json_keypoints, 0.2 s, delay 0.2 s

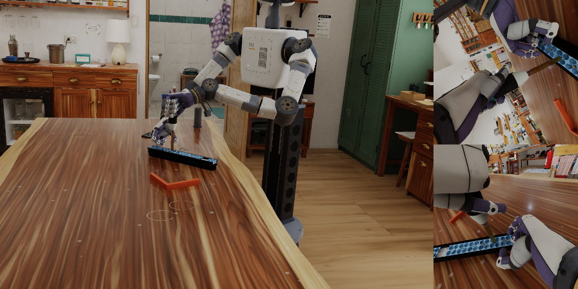R 672 47 56, 4 71 -70, 100 -6 -1, 21, tips 16 21 107, 17 72 108, 6 43 74, -10 40 66, -21 39 60. L 718 104 188, 81 44 -39, -43 90 10, 0, tips 66 -96 78, 21 -32 80, 6 -26 65, -12 -25 57, -27 -27 51. Base. Camera 1687 1488 574, -64 -72 -28, -76 65 5
{"right": {"points": [667.3, -37.9, 140.2, 651.0, 48.3, 55.8, 692.4, 45.9, 55.5], "thumb": [16.5, 21.4, 106.7], "index": [16.5, 72.5, 107.7], "middle": [6.1, 43.2, 73.8], "ring": [-9.6, 40.0, 66.1], "little": [-21.0, 39.2, 59.7]}, "left": {"points": [620.6, 51.3, 234.5, 713.5, 112.6, 188.6, 722.2, 94.7, 186.6], "thumb": [66.3, -95.5, 78.1], "index": [21.0, -31.5, 80.0], "middle": [5.6, -26.5, 64.5], "ring": [-11.6, -25.2, 56.6], "little": [-27.3, -27.4, 51.1]}, "base": [0.0, 0.0, 0.000]}

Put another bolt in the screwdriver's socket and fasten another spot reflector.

{"right": {"points": [667.5, -37.9, 140.1, 651.1, 48.3, 55.7, 692.6, 45.9, 55.4], "thumb": [16.3, 21.9, 106.4], "index": [16.8, 71.7, 107.8], "middle": [5.8, 43.3, 73.5], "ring": [-9.7, 40.7, 65.4], "little": [-20.9, 39.2, 59.8]}, "left": {"points": [621.2, 52.2, 235.7, 714.0, 113.6, 189.7, 722.7, 95.7, 187.7], "thumb": [64.5, -95.2, 80.0], "index": [21.6, -31.2, 75.6], "middle": [5.2, -30.1, 60.9], "ring": [-11.7, -28.1, 52.5], "little": [-26.1, -27.4, 50.9]}, "base": [0.1, 0.0, 0.000]}
